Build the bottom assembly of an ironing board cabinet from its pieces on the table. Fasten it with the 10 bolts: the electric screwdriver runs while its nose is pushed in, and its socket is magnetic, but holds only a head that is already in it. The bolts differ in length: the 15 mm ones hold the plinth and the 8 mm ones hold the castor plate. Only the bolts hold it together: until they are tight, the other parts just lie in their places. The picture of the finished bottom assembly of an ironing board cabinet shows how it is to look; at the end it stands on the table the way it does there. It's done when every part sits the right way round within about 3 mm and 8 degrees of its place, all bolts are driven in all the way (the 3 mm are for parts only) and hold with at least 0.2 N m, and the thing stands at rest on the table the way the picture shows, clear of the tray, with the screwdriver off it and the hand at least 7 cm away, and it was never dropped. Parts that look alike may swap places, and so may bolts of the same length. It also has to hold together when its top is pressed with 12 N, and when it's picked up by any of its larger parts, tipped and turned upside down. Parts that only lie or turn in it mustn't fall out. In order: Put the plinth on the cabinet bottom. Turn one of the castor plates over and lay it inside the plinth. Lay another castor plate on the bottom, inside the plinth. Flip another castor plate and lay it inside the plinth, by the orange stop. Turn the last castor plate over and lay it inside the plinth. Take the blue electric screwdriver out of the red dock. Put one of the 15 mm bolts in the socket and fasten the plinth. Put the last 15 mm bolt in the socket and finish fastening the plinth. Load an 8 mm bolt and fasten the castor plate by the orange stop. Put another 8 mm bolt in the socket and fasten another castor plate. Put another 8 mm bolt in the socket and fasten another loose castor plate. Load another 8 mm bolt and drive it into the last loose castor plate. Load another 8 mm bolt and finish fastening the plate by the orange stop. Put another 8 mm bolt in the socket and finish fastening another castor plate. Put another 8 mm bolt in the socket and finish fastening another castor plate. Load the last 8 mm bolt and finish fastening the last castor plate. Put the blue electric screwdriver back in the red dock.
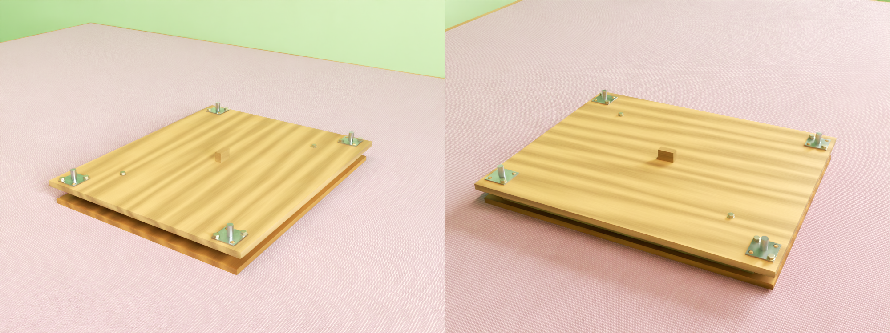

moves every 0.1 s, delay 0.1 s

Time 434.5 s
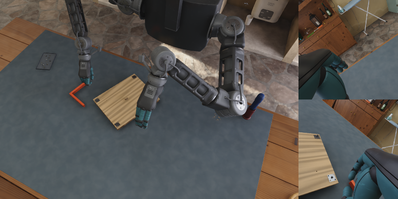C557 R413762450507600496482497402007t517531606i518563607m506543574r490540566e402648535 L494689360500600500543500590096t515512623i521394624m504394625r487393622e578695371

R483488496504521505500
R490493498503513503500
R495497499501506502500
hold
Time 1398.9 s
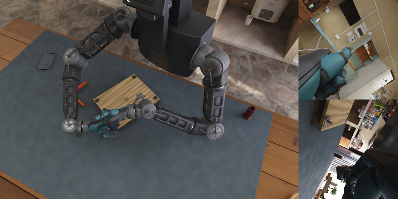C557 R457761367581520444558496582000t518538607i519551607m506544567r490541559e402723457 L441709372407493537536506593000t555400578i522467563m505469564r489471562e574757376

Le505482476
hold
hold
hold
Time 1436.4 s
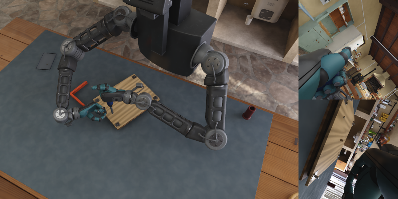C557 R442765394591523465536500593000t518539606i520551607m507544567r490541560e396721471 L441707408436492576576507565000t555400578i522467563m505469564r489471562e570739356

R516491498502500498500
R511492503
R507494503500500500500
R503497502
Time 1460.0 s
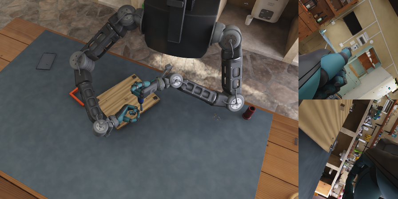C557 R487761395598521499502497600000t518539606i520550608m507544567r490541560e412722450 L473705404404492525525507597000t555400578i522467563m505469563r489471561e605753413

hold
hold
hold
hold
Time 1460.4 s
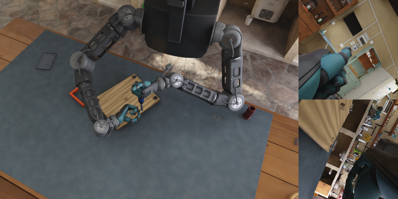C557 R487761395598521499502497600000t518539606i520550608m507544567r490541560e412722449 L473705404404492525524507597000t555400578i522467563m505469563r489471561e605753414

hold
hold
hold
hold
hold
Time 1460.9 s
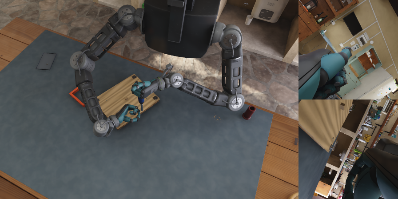C557 R487761395598521499502497600000t518539606i520550608m507544567r490541560e412722449 L473705404404492525525507597000t555400578i522467563m505469563r489471561e605753414

hold
hold
hold
hold
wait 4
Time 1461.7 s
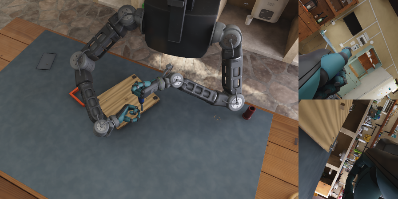C557 R487761396598521499502497600000t518539606i520550608m507544567r490541560e412722449 L473705404404492525524507597000t555400578i522467563m505469563r489471561e605753414

hold
hold
hold
hold
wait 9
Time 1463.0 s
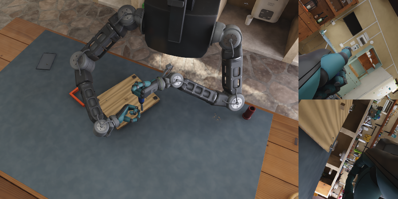C557 R487761396598521499502497600000t518539606i520550608m507544567r490541560e412722449 L473705404404492525525507597000t555400578i522467563m505469563r489471561e605753414

hold
hold
hold
hold
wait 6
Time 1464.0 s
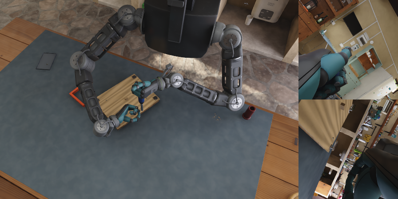C557 R487761396598521499502497600000t518539606i520550608m507544567r490541560e412722449 L473705404404492525525507597000t555400578i522467563m505469563r489471561e605753414

hold
hold
hold
hold
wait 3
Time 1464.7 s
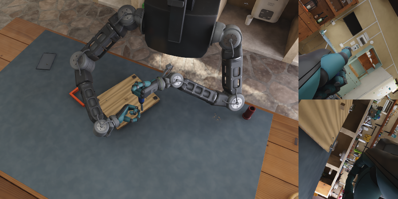C557 R487761396598521499502497600000t518539606i520550608m507544567r490541560e412722449 L473705404404492525524507597000t555400578i522467563m505469563r489471561e605753414

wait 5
Rt500502499
R494502500493499501500
R487505499483498502500
R479507500474496504500i500499499m500500501r500500501
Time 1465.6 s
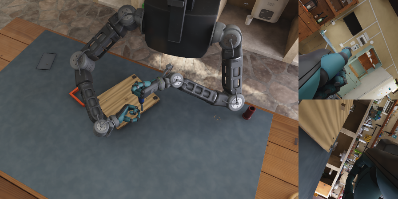C557 R487761396598521499501500600000t518539606i520550608m507544567r490541560e412722450 L473705404404492525524507597000t555400578i522467563m505469563r489471561e605753414

R475509501470493505500t500501500i500502500m500500504r500499503
R473510500469491505500t500498500i499506500m500500506r500499505
R473509499469490504500t500499500i499505500m500500506r500499505
R472508498469488505500t500497500i499505500
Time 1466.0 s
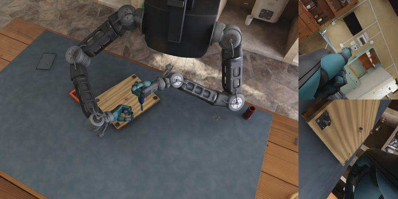C557 R476766395596526498490544589000t518539606i519554608m507544572r490540564e405717457 L473705404404492525525507597000t555400578i522467563m505469563r489471561e605753414

R472507498469486506500t500497500
R472506498470485506500
R472505499472484506500i500502500
R472504499473483507500
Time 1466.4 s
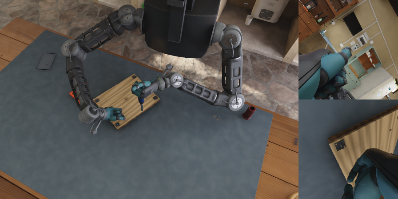C557 R465769395594533503473573562000t517536606i519558608m507544574r490540566e401713463 L473705404404492525525507597000t555400578i522467563m505469563r489471561e605753414

R473502499473482508500t500499500
R473500499474481509500
R473499499475480510500t500498500i499501500
R474497498476479511500
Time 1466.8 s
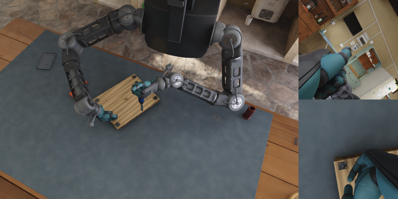C557 R454770395588546511453586521001t517535606i519559608m507544574r490540566e397709470 L473705404404492525525507597000t555400578i522467563m505469563r489471561e605753414

R475497498477479512500
R475496498478479513500
R475495499479478514500
R475493500480478515500
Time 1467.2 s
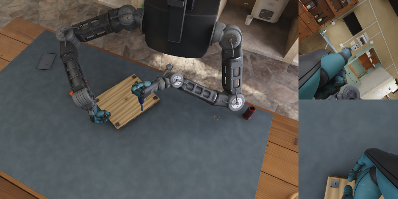C557 R442770395574565518439576476003t517534606i518560608m507544574r490540566e394704478 L473705404404492525525507597000t555400578i522467563m505469563r489471561e605753414

R475493500481478516500
R475492500482477516500 L495502499499503500500
R476491500483477517500 L488506499499506501500
R476490500484477518500 L478512498498511501500
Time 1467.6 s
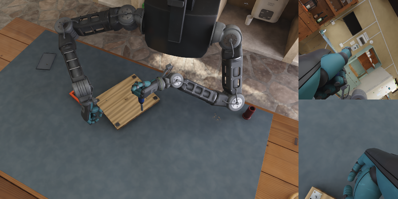C557 R431768395551584518439550438003t517534606i518560608m507544574r490540566e392699487 L472706404404492527526508596000t555400578i522467563m505469563r489471561e605753414

R476489500485478519500 L469518499498515501500
R476489500486478520500 L463522498499519501500
R477490500487478520500 L460524499500521500500
R481493500489481517500 L462525499500521498500
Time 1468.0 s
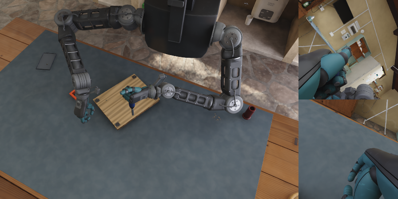C557 R420764394521597510455518413003t517534606i518560608m507544574r490540566e391694496 L461712404411490545544510589000t555400578i522467563m505470563r489471561e600749406

R486495500492487513500 L465525501500521497500
R492497500496493507500 L475524500500517497500
L486523499500510497500m500496495
L494519499500505497500
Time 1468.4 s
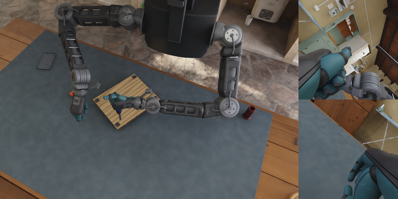C557 R413762394501600500472501404003t517534606i518560608m507544574r490540566e391691502 L448723405428491568568509573000t555400578i522467563m505470562r489471561e588735393

R500501500500500500500 L498514500
L499507500
Lm500496495
hold
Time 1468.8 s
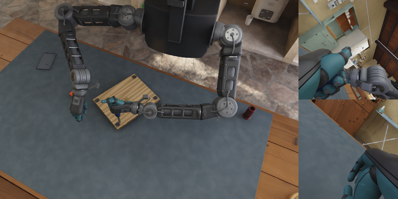C557 R413762394500600500473500404003t517534606i518560608m507544574r490540566e391691502 L446729405431492571571507570000t555400578i522467563m505470562r489471561e586734392

hold
hold
hold
hold
hold
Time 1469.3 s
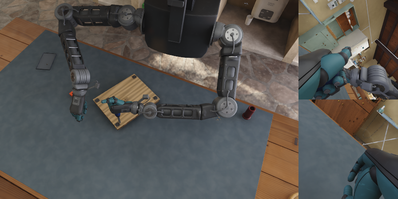C557 R413762394500600500473500404003t517534606i518560608m507544574r490540566e391691502 L446729405430492571571507570000t555400578i522467563m505470562r489471561e586734392

L500499500499500500500
hold
hold
hold
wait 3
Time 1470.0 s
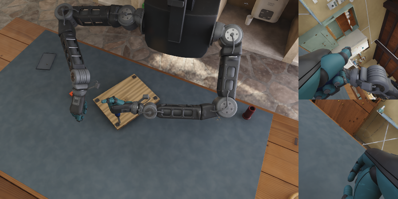C557 R413762394500600500473500404003t517534606i518560608m507544574r490540566e391691502 L446729406430492571571507570000t555400578i522467563m505470562r489471561e586734392

hold
hold
hold
hold
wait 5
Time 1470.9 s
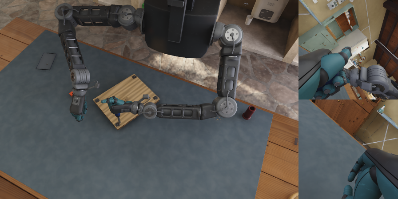C557 R413762394500600500472500404003t517534606i518560608m507544574r490540566e391691502 L446729406430492571571507570000t555400578i522467563m505470562r489471561e586734392

hold
hold
hold
hold
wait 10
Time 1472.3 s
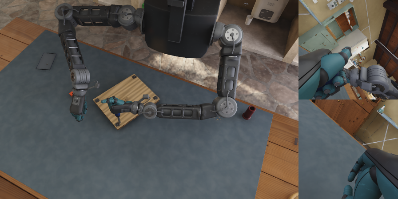C557 R413762394500600500472500404003t517534606i518560608m507544574r490540566e391691502 L446729406430492571571507570000t555400578i522467563m505470562r489471561e586734392

hold
hold
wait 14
L499501499
L498503499
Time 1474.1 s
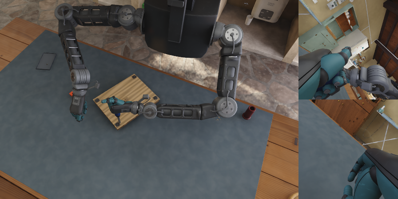C557 R413762394500600500472500404003t517534606i518560608m507544574r490540566e391691502 L446729406430492571571507570000t555400578i522467563m505470562r489471561e586734392

L498506499
L499506499
L500505499
L500502499
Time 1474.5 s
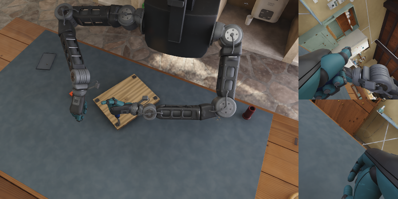C557 R413762394500600500472500404003t517534606i518560608m507544574r490540566e391691502 L446731405431492571571507570000t555400578i522467563m505470562r489471561e586735393

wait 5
L500500500
hold
L500501500
hold
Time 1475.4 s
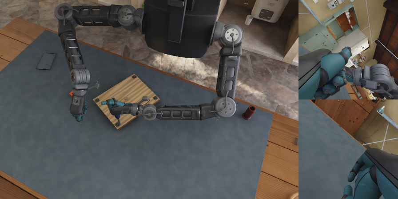C557 R413762394500600500472500404003t517534606i518560608m507544574r490540566e391691502 L446732405431492571571508570000t555400578i522467563m505470562r489471561e586735393

L499501500
hold
hold
L500500500
L500501500
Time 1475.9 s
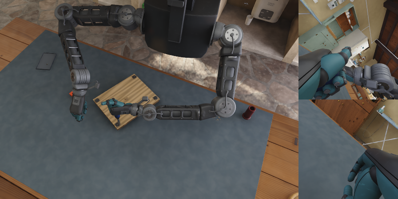C557 R413762394500600500472500404003t517534606i518560608m507544574r490540566e391691502 L446733405431492571571508570000t555400578i522467563m505470562r489471561e585736393

hold
hold
L500500500
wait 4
Le500494496
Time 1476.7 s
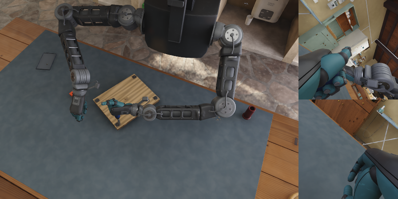C557 R413762394500600500472500404003t517534606i518560608m507544574r490540566e391691502 L446733405431492571571508570000t555400578i522467563m505470562r489471561e585736393

hold
hold
hold
hold
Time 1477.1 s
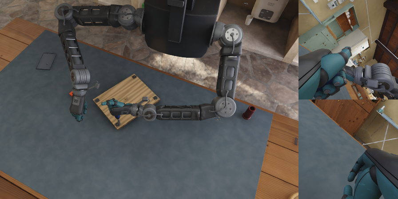C557 R413762394500600500472500404003t517534606i518560608m507544574r490540566e391691502 L446733405431492571571507570000t555400578i522467563m505470562r489471561e585735393

L500501499
L500504499
L500506500
L500507501
L500508500
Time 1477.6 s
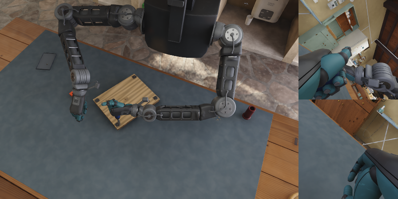C557 R413762394500600500472500404003t517534606i518560608m507544574r490540566e391691502 L446734405431492572571508570000t555400578i522467563m505470562r489471561e585735393

hold
hold
hold
L501506499
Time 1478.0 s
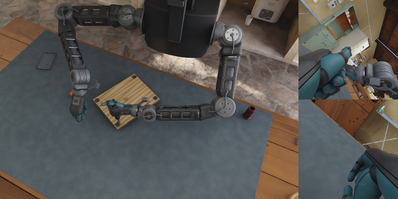C557 R412762394500600500472500404003t517534606i518560608m507544574r490540566e391691502 L445735405431493572571508570000t555400578i522467563m505470562r489471561e585735393

hold
hold
L501506500
hold
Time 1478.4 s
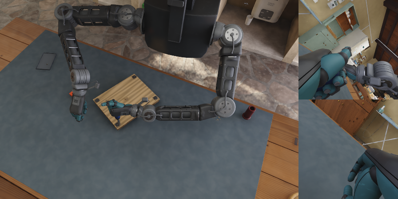C557 R412762394500600500472500404003t517534606i518560608m507544574r490540566e391691502 L445735405431493572571508570000t555400578i522467563m505470562r489471561e585735393

hold
hold
L501506499
hold
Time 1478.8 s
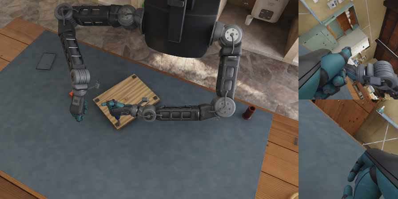C557 R412762394500600500473500404003t517534606i518560608m507544574r490540566e391691502 L445735405431493572571508570000t555400578i522467563m505470562r489471561e585735393

hold
L502506499
hold
L501506499
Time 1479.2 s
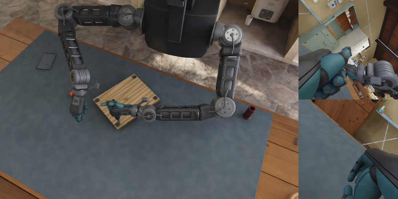C557 R412762394500600500472500404003t517534606i518560608m507544574r490540566e391691502 L445736405431493572571508570000t555400578i523467563m505470562r489471561e585735393

hold
L501507499
hold
hold
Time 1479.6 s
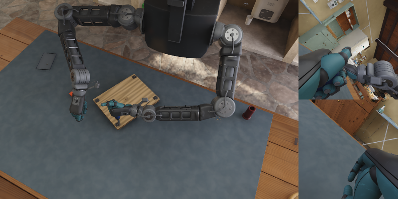C557 R412762394500600500472500404003t517534606i518560608m507544574r490540566e391691502 L445736405431493572571508570000t555400578i523467563m505470562r489471561e585735393

hold
hold
hold
hold
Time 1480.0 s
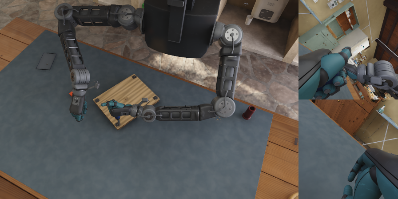C557 R412762394500600500472500404003t517534606i518560608m507544574r490540566e391691502 L445736405431494572571508570000t555400578i523467563m505470562r489471561e585735393

hold
hold
hold
hold
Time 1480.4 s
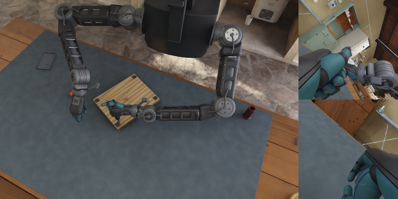C557 R412762394500600500472500404003t517534606i518560608m507544574r490540566e391691502 L445736405431493572571508570000t555400578i523467563m505470562r489471561e585735393

L501506500
hold
L501507500
hold
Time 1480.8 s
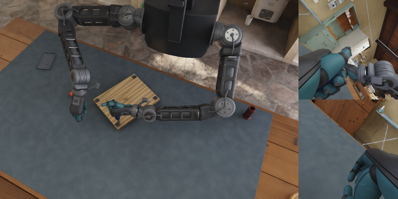C557 R412762394500600500473500404003t517534606i518560608m507544574r490540566e391691502 L445736405430493571571508570000t555400578i523467564m505470562r489471562e585736393

hold
R501500501
hold
hold
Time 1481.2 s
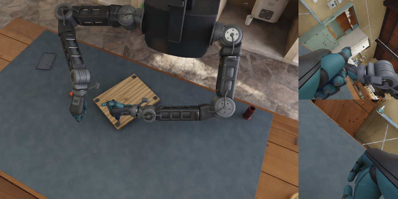C557 R412762394500600500473500404003t517534606i518560608m507544574r490540566e391691502 L445736405431494572571508570000t555400578i523467564m505470562r489471561e585735393

hold
hold
hold
hold
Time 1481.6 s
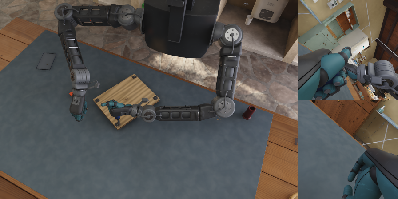C557 R412762394500600500472500404003t517534606i518560608m507544574r490540566e391691502 L445736405431494572571508570000t555400578i523467564m505470562r489471561e585735393

hold
hold
hold
hold
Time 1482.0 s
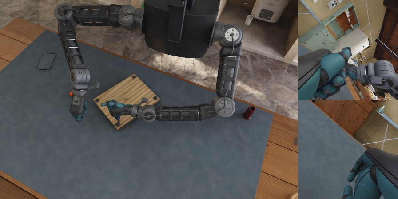C557 R412762394500600500472500404003t517534606i518560608m507544574r490540566e391691502 L445736405431494572571508570000t555400578i523467564m505470562r489471561e585735393

hold
hold
hold
hold
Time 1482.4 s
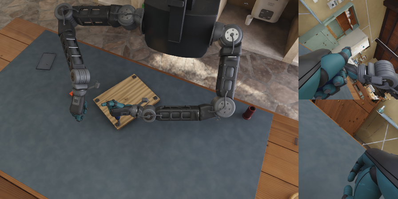C557 R412762394500600500472500404003t517534606i518560608m507544574r490540566e391691502 L445736405431494572571508570000t555400578i523467564m505470562r489471561e585735393

hold
hold
hold
hold
